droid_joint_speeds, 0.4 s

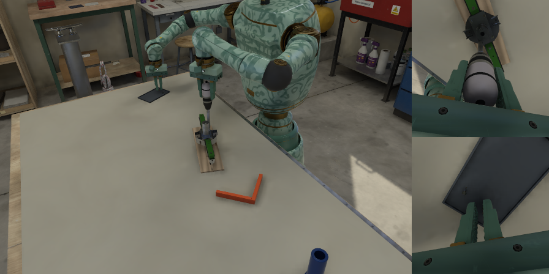R joints 76 70 -83 96 -121 84 -70, 477 -403 27, 3 9 -100, 95 -31 0, 10. L joints 101 40 -78 113 -130 126 64, 455 157 225, -1 -1 -100, 57 -82 0, 36. Torso joints 256. Base. Camera 908 1126 779, -34 -75 -57, -90 44 -5

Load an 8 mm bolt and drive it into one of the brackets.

[-0.08, 0.07, 0.14, 0.28, -0.11, -0.10, 1.42, 0.88, -0.03, 0.00, -0.01, 0.00, -0.02, -0.03, 0.01, 0.99, 0.001, 0.000, 0.000, 0.000]
